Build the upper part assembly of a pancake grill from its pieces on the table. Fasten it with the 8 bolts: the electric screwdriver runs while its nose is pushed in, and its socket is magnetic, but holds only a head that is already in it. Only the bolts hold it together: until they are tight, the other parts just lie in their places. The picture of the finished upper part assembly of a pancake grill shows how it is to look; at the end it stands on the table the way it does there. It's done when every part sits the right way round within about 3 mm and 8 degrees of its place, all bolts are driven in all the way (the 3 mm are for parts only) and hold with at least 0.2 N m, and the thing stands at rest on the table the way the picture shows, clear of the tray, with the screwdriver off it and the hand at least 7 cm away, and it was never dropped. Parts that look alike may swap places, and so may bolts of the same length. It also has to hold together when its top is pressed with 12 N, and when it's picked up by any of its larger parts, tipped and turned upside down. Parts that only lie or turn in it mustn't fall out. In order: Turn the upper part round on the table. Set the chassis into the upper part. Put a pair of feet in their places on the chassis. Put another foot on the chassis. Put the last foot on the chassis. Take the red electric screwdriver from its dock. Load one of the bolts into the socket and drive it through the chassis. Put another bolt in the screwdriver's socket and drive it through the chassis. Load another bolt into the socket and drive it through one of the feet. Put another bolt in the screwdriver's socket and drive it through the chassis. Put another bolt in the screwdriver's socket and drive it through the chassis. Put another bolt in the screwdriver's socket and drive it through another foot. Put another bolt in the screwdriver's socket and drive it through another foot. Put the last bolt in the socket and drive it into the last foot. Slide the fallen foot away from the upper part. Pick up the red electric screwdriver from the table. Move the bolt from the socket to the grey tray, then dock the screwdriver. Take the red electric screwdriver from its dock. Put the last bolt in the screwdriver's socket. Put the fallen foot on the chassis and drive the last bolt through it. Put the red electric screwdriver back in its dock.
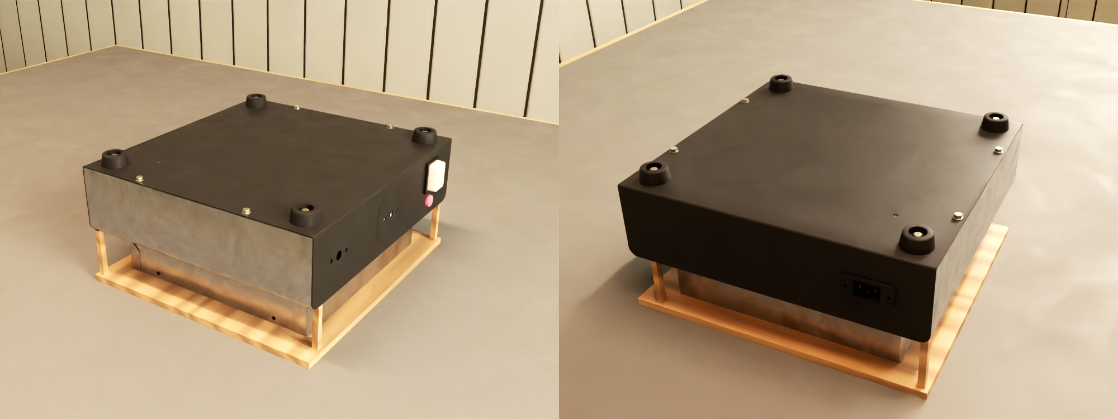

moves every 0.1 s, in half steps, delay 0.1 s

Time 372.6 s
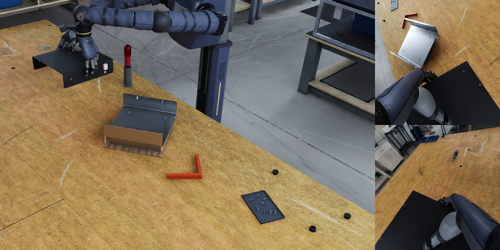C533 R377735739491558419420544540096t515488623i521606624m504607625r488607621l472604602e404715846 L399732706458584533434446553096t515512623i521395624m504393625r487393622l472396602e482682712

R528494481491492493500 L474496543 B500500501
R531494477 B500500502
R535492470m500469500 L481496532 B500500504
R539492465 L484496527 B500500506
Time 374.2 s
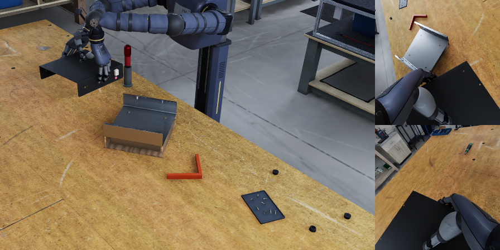C533 R388735721501558419415544530096t515487623i521606624m504607625r488607622l472604602e403715830 L415732691454584528428446544096t515512623i521395624m504393625r487393621l472396602e497682706

R538494473i500498500 B500500518
B500500517
Ri500499500m500470500 B500500517
B500500517
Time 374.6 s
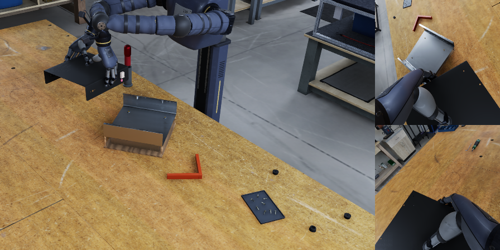C533 R394735713506558419414544525096t515487623i521606624m504607625r488607622l472604602e403715823 L423733685453584525426446541096t515512623i521395624m504393625r488393621l472396602e504682705

R539492480 L474494528 B500500517
Ri499500500 Lm499531501 B500500516
R538492481m500469500e504498493 L471496529r500514504 B500500515
R536494483r500486502 L471496529 B500500514
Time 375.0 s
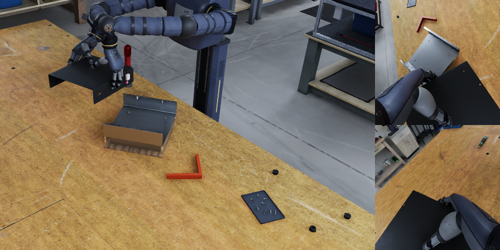C533 R400735707510558419412544521096t515488623i521607624m504607625r488607622l472604602e403715817 L429732680451584523424446537096t515512623i521395624m504393625r488393621l472396602e509682704

R535492485492492492500i500499500 L469496531 B500500513
R535494485r500485503l499503498 L469496531 B500500511
R535492487m500467500l500500501 L469496531 B500500510
R535492487492492492500i500498500r500484503l499503499 L467496530505502512500r500515503 B500500508
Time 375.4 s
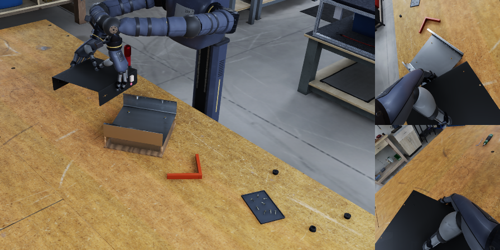C533 R404735703513558420412544518096t515488623i521608623m504608625r487608621l472605601e403714813 L434732677451584521423446534096t515512623i521395624m504393625r488393622l472396602e513682704

R535492487l501497502 L467496530 B500500507
R533492486l501498501 L467496530506502510500 B500500505
R533492486494492492500m501467500l501497502 L465496530r500515502 B500500504
R532492488r501484503l501498501 L465496530
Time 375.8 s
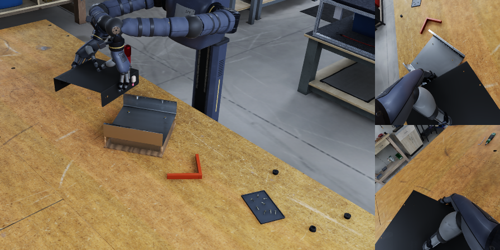C533 R405735701514558420412544516096t515488623i521607623m503608625r487608621l472604602e403715812 L436732676450584520422446533096t515512623i521395624m504393625r488393622l472396602e515682704

R534492489492492492500i501499500l500498501 L465496530507502512500m500531500
R537492487492492492500r501484504 L467496530 B500500501
Rl500498501 L472496527 B500500503
R543492479r501483504 L477496525r499514503 B500500505
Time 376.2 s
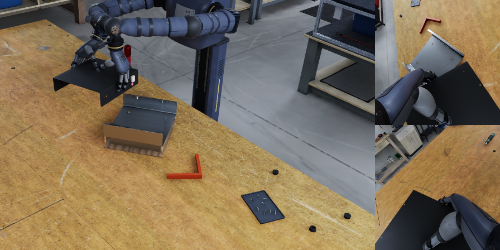C533 R405735702513558420412544517096t515488623i521607623m504608625r487608621l472602603e402715812 L435732676450584521423446533096t515512623i521396624m504394625r488394621l472396602e514682705

R547492473 L480496521506498510500 B500500507
R547492473 L482496520 B500500509
R549492474492488492500l500499501 L482496520 B500500510
R548492476 L480496519 B500500511
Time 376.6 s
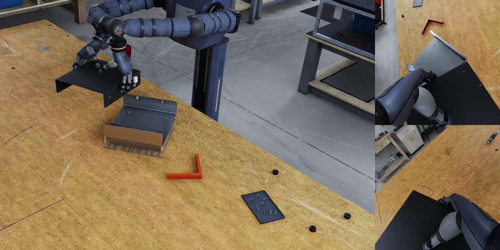C533 R408735699515558420411544515096t515488623i521607624m504608625r488608621l473601604e403715809 L439732674450584519422446532096t515512623i521396624m504394625r487393621l472396602e517682704

R546492477l501498501 L478494521505498512500r500513503 B500500512
R546492477494490492500i500500499l500500499 L478496521 B500500514
R548492478r500483503l500501499 L480496521 B500500515
R548492478r500482503l499500500 L480496521 B500500516
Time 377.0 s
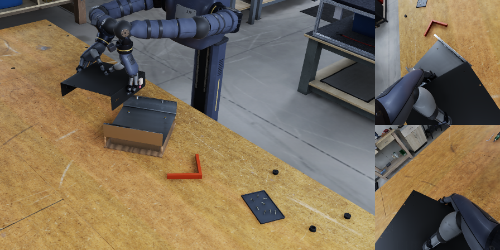C533 R414735693519558421411544511096t515487623i521607624m504607625r488607622l473600604e404715803 L446732670449584517421446528096t515512623i521396624m504394625r488393622l472396602e523682703

R545492479492490492500 B500500516
R545490481m500468501l500501500 L476494520505498512500m499530500 B500500517
B500500517
R546492484494490492500 L474496520 B500500518
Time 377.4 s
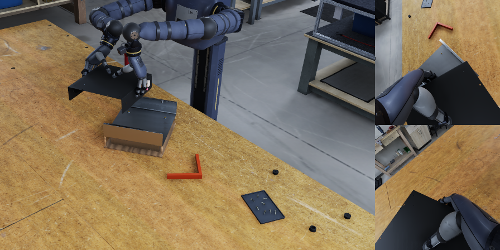C533 R421735687523558422410544506096t515487623i521607624m504607625r487607621l472602604e406715797 L455732665448584514419446524096t515512623i521396624m504394625r488393622l472396602e530682702

Ri500501499l500502499 B500500518
R545492486494490490500 B500500518
Rl499502498 B500500517
R542490489 Lr499513503 B500500517
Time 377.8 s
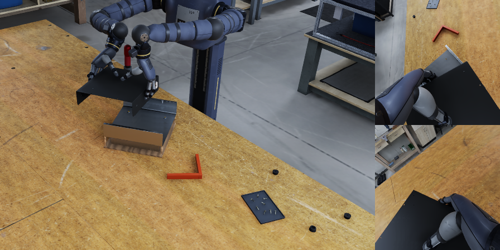C533 R429736681527558423410543501096t515487623i521608623m504608625r487607621l472604602e408715790 L464732661447584511418446519096t515512623i521396624m504393625r488393622l472396602e537682702

R542492491 L467496522505500512500 B500500517
R542492491 B500500516
R540492490i501501499l499503498 L465496522 B500500515
R539492492r501482503 L463496521 B500500514
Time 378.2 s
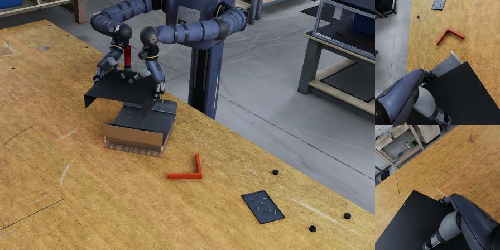C533 R436735677531558425410544496096t515487623i521608623m504608625r487607621l472603603e410715784 L472732658447584509417446515096t515512623i521396624m504393625r487393622l472396602e543682703

R539492494494492490500 L463496521 B500500513
R539492494l499503498 L463496521 B500500511
R539492494494492490500r501481503l499504498 L461496520503502511500 B500500510
R536492496 L459496520 B500500509
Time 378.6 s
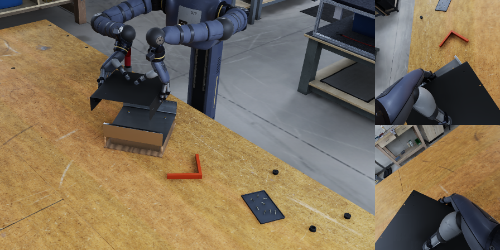C533 R441735674534558426410544493096t515488623i521608623m504608625r487607621l472603603e411715780 L477732657447584507417446512096t515512623i521396624m504393625r487393622l472396602e546682704

R536492496494494490500l499503498 L459496522 B500500508
R536492496l500499500 L459496522r500513503 B500500506
R536492497 L459496520503502513500 B500500504
R536492497l500498501 L457496519
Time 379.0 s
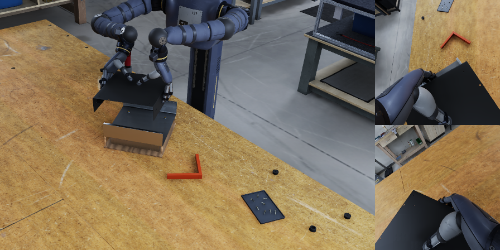C533 R443736672535558426410543492096t515488623i521608623m504608625r488607621l471606601e411715778 L480732656447584506416446511096t515512623i521396624m504393625r487393622l472396602e547682705

R536492497494492490500l501497502 L459496522503502511500 B500500503
R546492492i500501499e507498489 L470496519503500511500 B500500512
R565490483494488490500l500499501 L491496510503496513500e515496498 B500500522
R580490474496484491500l500500501 L507496504503494513500 B500500523
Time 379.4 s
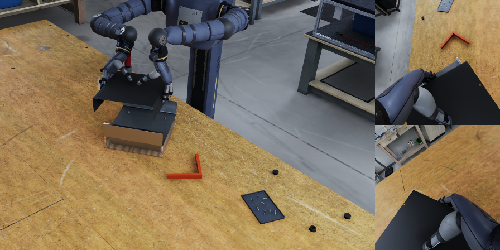C533 R444736672535558426410544491096t515488623i521608623m504608625r488607621l472603603e411715777 L481732656447585505416447510096t515512623i521396624m504394625r487393622l472396602e548683705

R567490483 L493494509 B500500513
R533492501496492491500r500480503l500501500 L453496520503502511500
R505492514495498488500 L422494528503506511500
R505492514l499502499 L424496527503506511500
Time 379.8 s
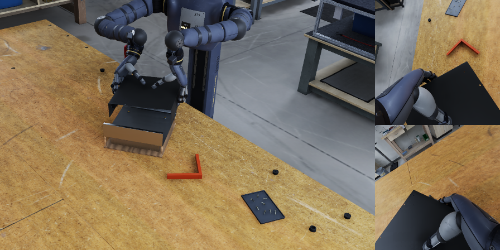C533 R456735666540559429411543485096t515488623i521608623m504607625r487607621l472603603e415714770 L493732652446584502416446505096t515512623i521396624m504393625r487393622l472396602e556682706

R526492503 L447496521
hold
Rr501480504
hold
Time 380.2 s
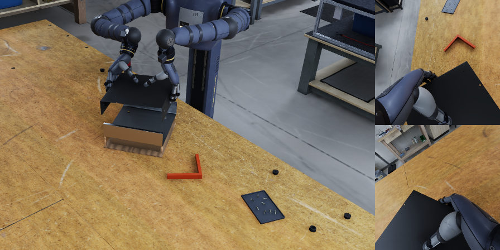C533 R450735669538558428411543488096t515488623i521608623m504608625r487607621l472605602e412715773 L487732654446584504416446507096t515512623i521396624m504393625r487393622l472396602e551682707

Lr500513502
hold
Ri501502499m501467500
R547496494l501500500 L469500514
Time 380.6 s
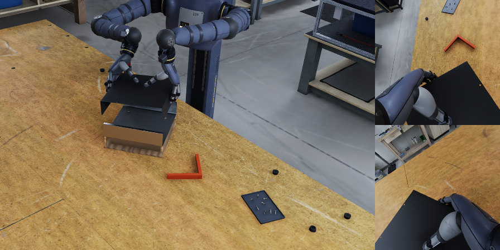C533 R450736669538558428411544488096t515488623i521608623m504608625r487607622l471605602e412715772 L487732654446584504416446507096t515512623i521396624m504393625r488393621l472396602e551682707

R545506494e511522491 L467512516e496518501
R543518495 L466524518i500513503r500512503e496532501
R543520495 L464526517
R543506493
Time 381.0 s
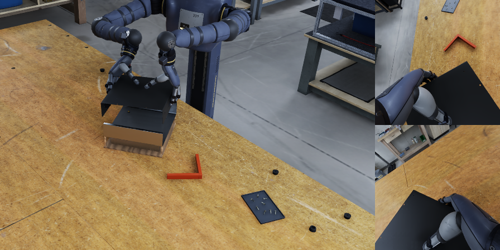C533 R450739669538558428411544488096t515488623i521608623m504608625r488607622l472605602e412718772 L487735654446584504416446507096t515512623i521396624m504393625r488393621l472396602e552685707

R543494493494492490500r501479503 L467498516i499513503
R545492496i500501499l499499500
hold
L467500516
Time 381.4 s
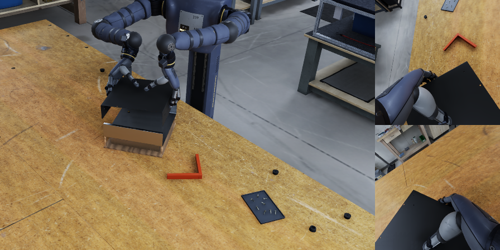C533 R450740669538558428411543488096t515488623i521608623m504607625r488607621l472604602e412720773 L487737654446584504416446507096t515512623i521396624m504393625r488393621l472396602e552687707

Rr500479503l500499501
hold
hold
hold
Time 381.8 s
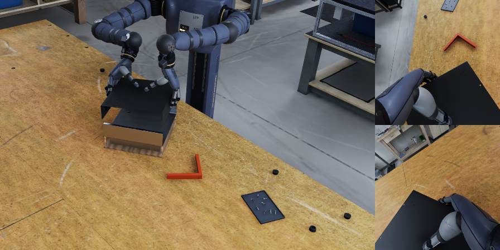C533 R450741669538558428411543488096t515488623i521608623m504607625r488607621l472604603e412720772 L487737654446584504416446507096t515512623i521396624m504393625r488393621l472396602e552687707

Rl500501499 Lr499512503
Ri500502499
Rl500501500
hold
Li499513503
Rl500501500
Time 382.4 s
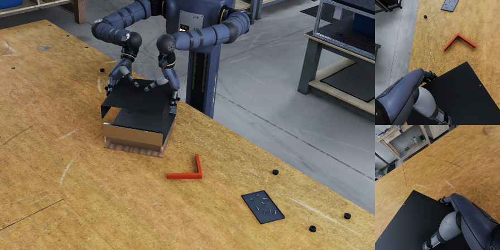C533 R450740669538558428411543488096t515488623i521608623m504607625r487607621l472604602e412720772 L487737654446584504416446507096t515512623i521396624m504393625r487393622l472396602e552687707

Rl501500500
Rl500501500
hold
Lm499530499
hold
Rm500468501
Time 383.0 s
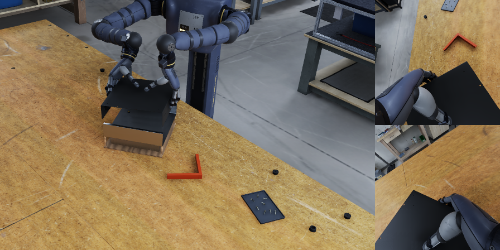C533 R450741669538558428411543488096t515488623i521608623m504607625r487607621l472605602e412720773 L487737654446584504416446507096t515512623i521396624m504394625r487393622l472396602e552687707

Lm499530500r500513503
Rr501479504
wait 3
Rl500499501
hold
hold
Rm501467500
Rr501478503
Ri501501499 Lm500530501
hold
Lr500512502
Lm499530501
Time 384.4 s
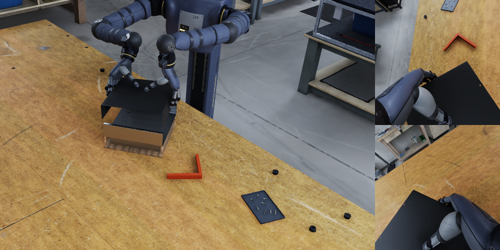C533 R450741669538558428411543488096t515488623i522607623m504607625r488607622l472604602e412720773 L487737654446584504416446507096t515512623i521396624m504393625r488393621l472396602e552687707

hold
Rr500479503
hold
Lr499513503
Lm499531501
hold
Ri500502498
Rl500501500
hold
Lr500513503
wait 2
Rl499502499
hold
Rl499502499
R543494495 L467500516
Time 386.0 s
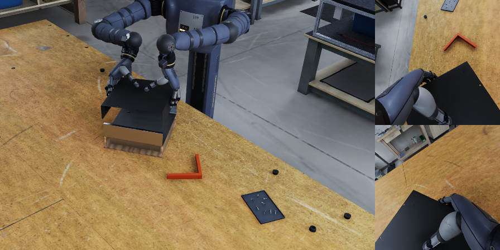C533 R450741669538558428411543488096t515488623i521608623m504607625r487607622l472605602e412720773 L487737654446584504416446507096t515512623i521395624m504393625r487393621l472396602e552687707

R543498495497490489500m500468501 L467506516505500514500
R543504493499490489500 L465512515
R543508493498490491500l501499500 L465514515505500514500
R545508494498490491500 L466514518505500512500
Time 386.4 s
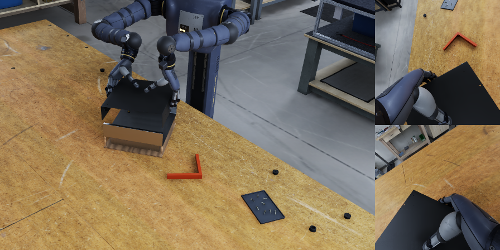C533 R450742669538559429411544488096t515487623i521608623m504607625r487607621l471605602e413720773 L487739654446584505416446506096t515512623i521395624m504393625r487393621l472396602e552688707

R545506496 L468514518505500512500
R543504495 L468512518
R543504493 L469508516r500513504
R546502492 L469504516
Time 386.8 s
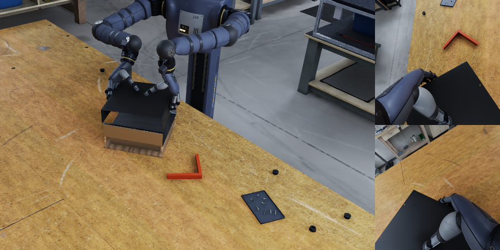C533 R450745669538560430410543488096t515487623i521608623m504608625r487607621l472604602e413721773 L487743654446584506416446506096t515512623i521395624m504393625r487393621l472396602e552690706

R548500492496492491500 L471502515
R550496493 L473500513503500513500
R552494493 L473498513r500513502
R552494493r501479503 L475498514
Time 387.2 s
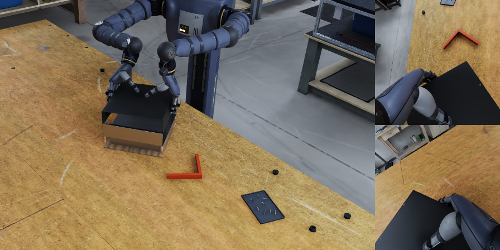C533 R451746669537561430410543489096t515487623i521608623m504607625r487607621l472604602e414722772 L488744654446584506416445506096t515512623i521396624m504393625r488393622l472396602e553690706

R552494493 L475498514503498513500
R552494493496490491500 L475500514504498516500
R552496493496490493500 L473500513m499530500
R551498495496490493500r501478504 L473502515504500516500
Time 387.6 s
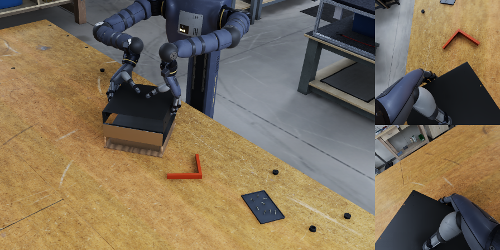C533 R451747669537561430410542489096t515487623i521608623m504608625r487607621l472604602e414722771 L489745654444583506417444505096t515512623i521397625m504394626r488394622l472396602e555691705

R549500495496490491500 L471504515m499529500
R549502495496490491500m501467500 L472504513r499511502
R545502494 L467504514
R543502493m500467500 L467502516
